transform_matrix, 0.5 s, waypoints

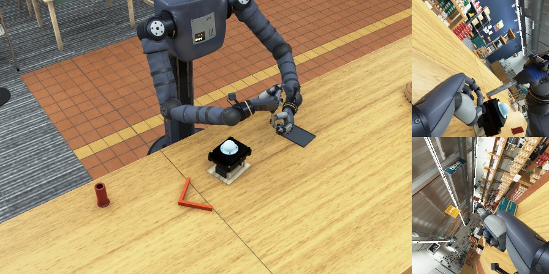R 585 9 349, -31 89 34, 95 29 11, 0, tips 68 94 79, 22 37 75, 5 29 65, -11 28 64, -28 40 74. L 589 -6 138, -12 -99 2, -98 12 13, 0, tips 18 -41 106, 20 -53 108, 7 -44 66, -10 -42 59, -22 -41 53. Base. Camera 1607 -1094 1415, -60 44 -67, 60 80 -1
right matrix: 0.002 0.950 -0.313 0.585 -0.357 0.293 0.887 0.009 0.934 0.110 0.340 0.349; gripper: 0.000; thumb: 0.068 0.094 0.079; index: 0.022 0.037 0.075; middle: 0.005 0.029 0.065; ring: -0.011 0.028 0.064; little: -0.028 0.040 0.074
left matrix: 0.130 -0.984 -0.120 0.589 0.002 0.121 -0.993 -0.006 0.992 0.128 0.017 0.138; gripper: 0.000; thumb: 0.018 -0.041 0.106; index: 0.020 -0.053 0.108; middle: 0.007 -0.044 0.066; ring: -0.010 -0.042 0.059; little: -0.022 -0.041 0.053
base: 0.000 0.000 0.000

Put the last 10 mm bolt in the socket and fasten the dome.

right matrix: 0.000 0.950 -0.314 0.584 -0.354 0.293 0.888 0.009 0.935 0.111 0.336 0.350; thumb: 0.064 0.096 0.080; index: 0.022 0.037 0.071; middle: 0.005 0.031 0.060; ring: -0.011 0.030 0.060; little: -0.028 0.040 0.071
left matrix: 0.124 -0.990 -0.072 0.589 0.003 0.073 -0.997 -0.004 0.992 0.123 0.012 0.144; thumb: 0.018 -0.044 0.104; index: 0.020 -0.051 0.107; middle: 0.007 -0.045 0.066; ring: -0.010 -0.041 0.059; little: -0.021 -0.041 0.053
